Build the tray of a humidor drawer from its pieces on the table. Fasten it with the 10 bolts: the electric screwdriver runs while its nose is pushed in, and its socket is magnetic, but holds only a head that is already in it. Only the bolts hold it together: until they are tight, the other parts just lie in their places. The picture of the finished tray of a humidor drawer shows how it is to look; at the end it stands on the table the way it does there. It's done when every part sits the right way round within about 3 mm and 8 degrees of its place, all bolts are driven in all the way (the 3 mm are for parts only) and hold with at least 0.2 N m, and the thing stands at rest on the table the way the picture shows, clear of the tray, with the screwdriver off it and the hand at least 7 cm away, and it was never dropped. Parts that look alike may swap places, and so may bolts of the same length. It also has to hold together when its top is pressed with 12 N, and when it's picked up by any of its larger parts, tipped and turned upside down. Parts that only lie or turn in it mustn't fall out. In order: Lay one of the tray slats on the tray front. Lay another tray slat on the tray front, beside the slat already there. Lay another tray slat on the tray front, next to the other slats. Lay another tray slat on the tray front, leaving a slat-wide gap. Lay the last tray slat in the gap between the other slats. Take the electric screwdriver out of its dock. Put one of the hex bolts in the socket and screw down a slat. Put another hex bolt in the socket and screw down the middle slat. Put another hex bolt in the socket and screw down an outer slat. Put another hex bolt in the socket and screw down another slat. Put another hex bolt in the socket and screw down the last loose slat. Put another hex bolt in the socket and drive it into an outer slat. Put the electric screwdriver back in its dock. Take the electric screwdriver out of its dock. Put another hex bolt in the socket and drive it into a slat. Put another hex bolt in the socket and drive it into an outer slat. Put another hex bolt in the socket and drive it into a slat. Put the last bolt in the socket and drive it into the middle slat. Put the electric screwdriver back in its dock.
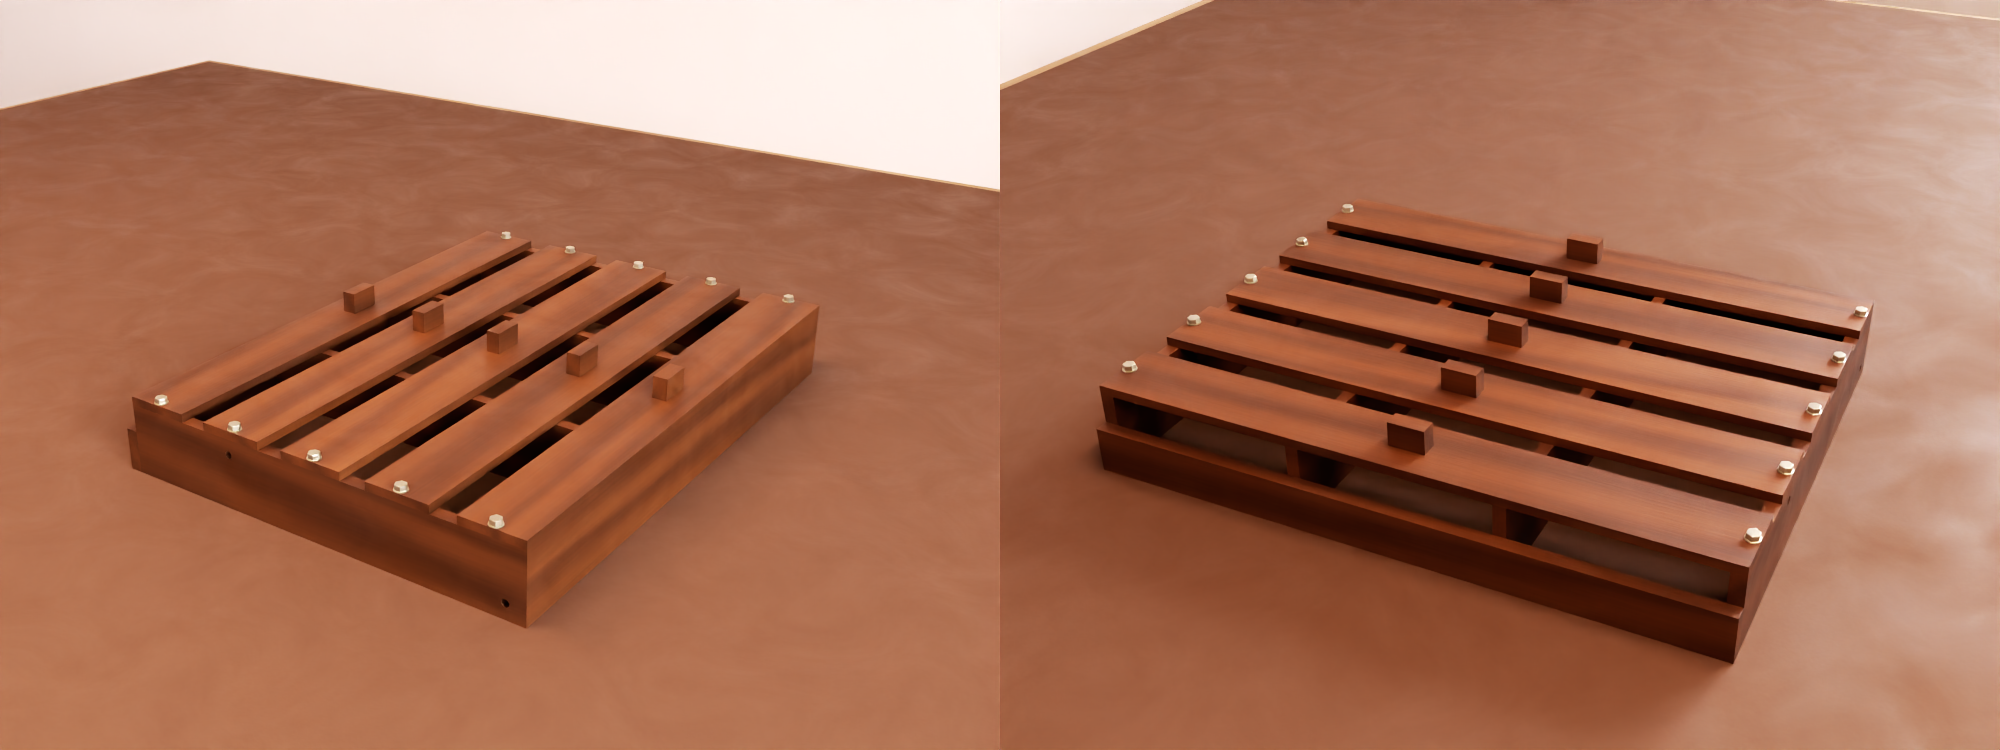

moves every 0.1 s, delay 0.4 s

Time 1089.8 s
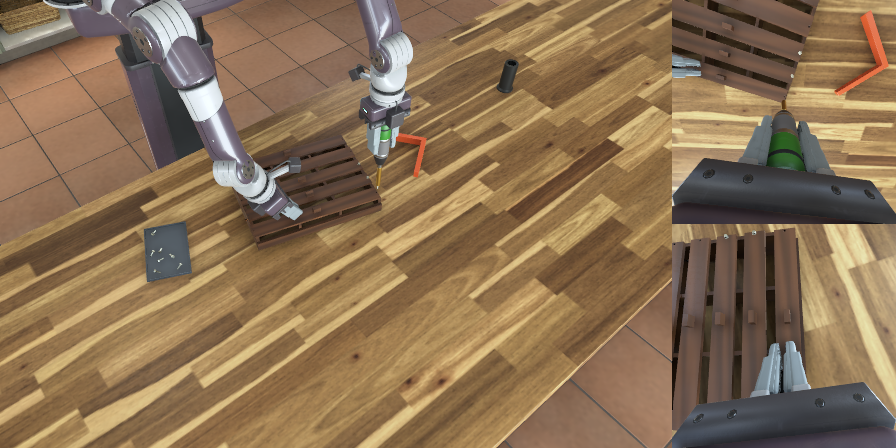C551 R479740457546585526550500414008e427631466 L526706475500600500586500550033e498595510

hold
hold
hold
hold
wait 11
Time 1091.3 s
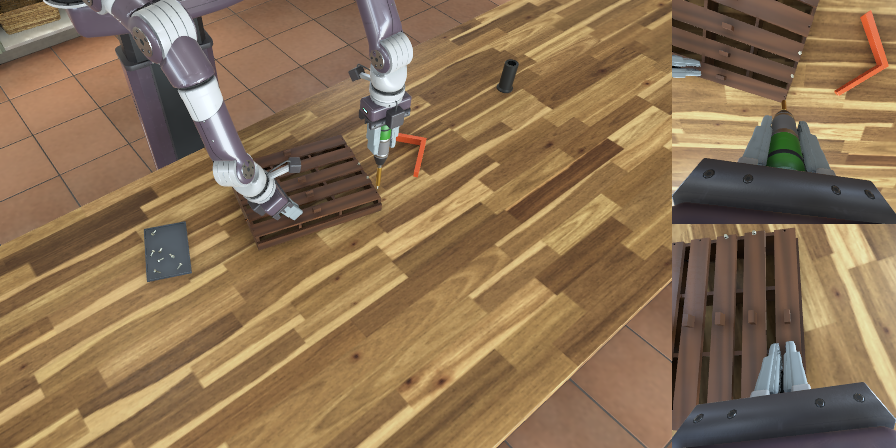C551 R479740457546585526550500414008e427631466 L526706475500600500586500550033e498595510

hold
hold
hold
hold
hold
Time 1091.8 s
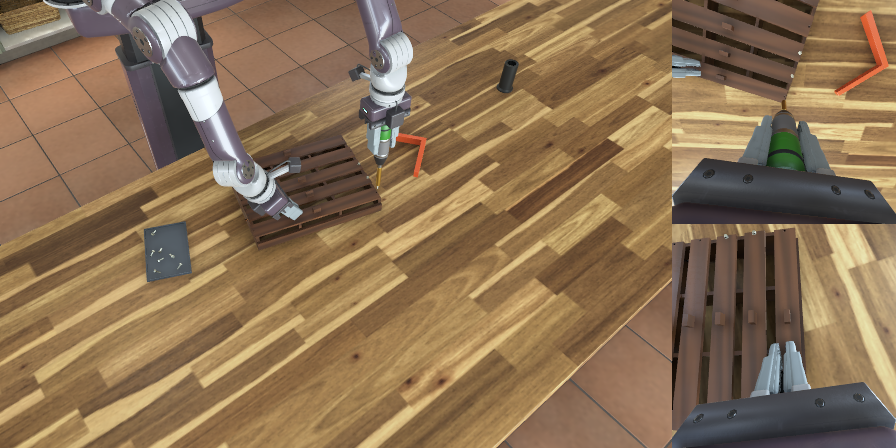C551 R479740457546585527550500414008e427631466 L526706475500600500586500550033e498595510

hold
hold
hold
hold
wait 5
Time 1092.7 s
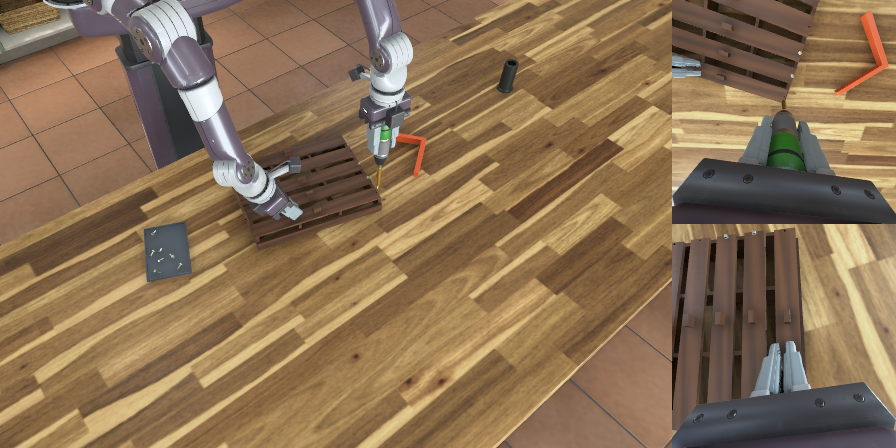C551 R479740457546585527550500414008e427631466 L526706475500600500586500550033e498595510

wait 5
L498499501
L498501502
L498504503
L498505504
L498505503
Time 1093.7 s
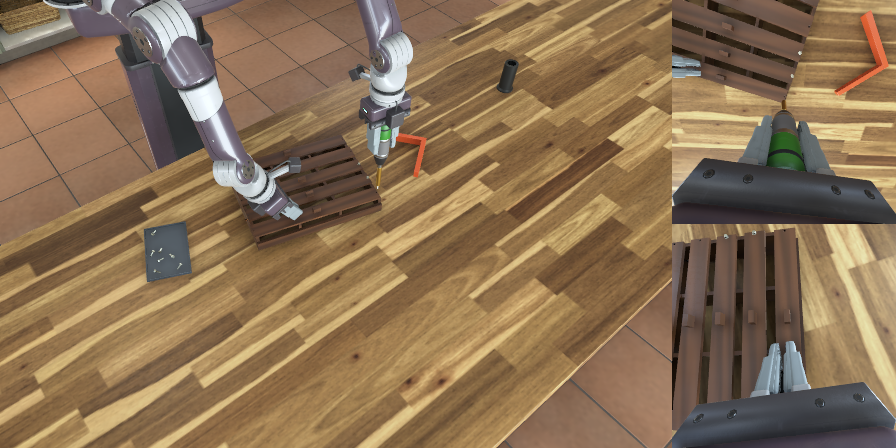C551 R479740457546585527550500414008e427631466 L526706475500600500586500550033e498595510

L498504502
L498502501
L499500500
hold
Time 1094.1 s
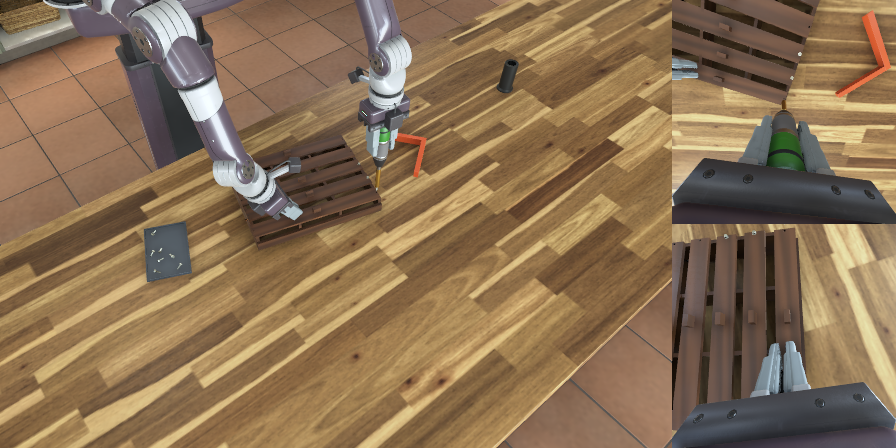C551 R479740457546585526550500414008e427631466 L526709476500600500587500550033e498596510

hold
hold
hold
hold
